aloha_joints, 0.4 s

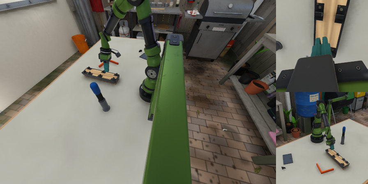R joints 17 15 -3 120 9 54 -60, 351 -63 102, 12 24 -96, 18 -96 -22, 5. Camera -3 427 540, 14 -60 -78, -97 -23 0
[0.298, 0.255, -0.051, 2.091, 0.154, 0.944, -1.045, 0.05]

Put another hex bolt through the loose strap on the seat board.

[0.046, 0.259, -0.134, 2.125, -0.183, 0.957, -0.412, 0.00]
